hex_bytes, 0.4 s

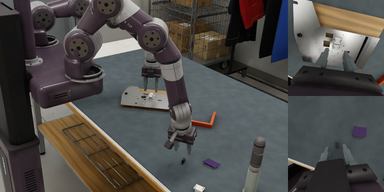R 169 773 1096, 15 93 34, 91 0 -41, 42. L 55 772 1616, 0 100 -2, 99 0 -17, 46. Base. Camera 845, 1 45 89, 100 -2 0

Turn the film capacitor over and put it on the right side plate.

84D8238457FE4D17F781F80180280180080080082E800800800
